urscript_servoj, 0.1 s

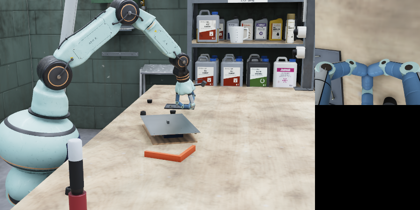R joints -38 36 90 3 28 151, 451 413 782, 15 29 -95, -43 -84 -32, 0, tips 0 -8 133, 7 4 132, -7 4 132. Torso joints 155. Base. Camera 687 -1643 1244, -18 96 -21, 98 18 -1
servoj([-0.6589, 0.6332, 1.5661, 0.0569, 0.4867, 2.6397])
rq_move(255)
set_thumb([0.000, -0.008, 0.133])
set_index([0.007, 0.004, 0.132])
set_middle([-0.007, 0.004, 0.132])
set_torso([0.155])
set_base([0.000, 0.000, 0.0000])

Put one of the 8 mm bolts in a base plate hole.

servoj([-0.6587, 0.6291, 1.5620, 0.0567, 0.4950, 2.6392])
set_thumb([0.000, -0.006, 0.132])
set_index([0.004, 0.003, 0.130])
set_middle([-0.004, 0.002, 0.129])
